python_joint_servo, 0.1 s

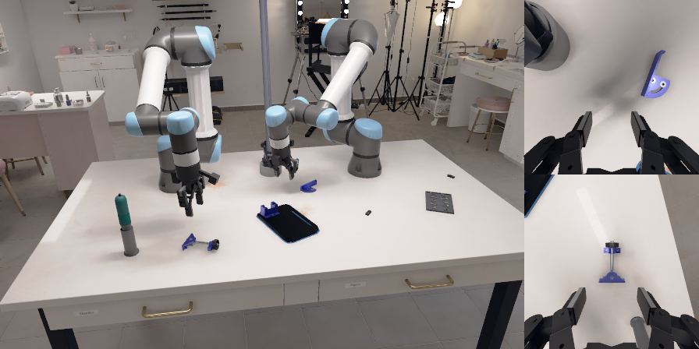R joints -5 1 119 121 87 -72, 520 -311 156, 3 5 -100, 92 -39 0, 71. L joints 51 5 124 115 86 14, 184 32 79, -20 15 -97, 59 81 0, 55. Camera 1625 -211 785, -89 9 -44, 12 99 -3
right.servo_j([-0.083, 0.011, 2.078, 2.105, 1.517, -1.250])
right.gripper.move(0.071)
left.servo_j([0.887, 0.093, 2.171, 2.015, 1.508, 0.248])
left.gripper.move(0.055)

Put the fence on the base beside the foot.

left.servo_j([0.870, 0.071, 2.197, 2.009, 1.519, 0.179])
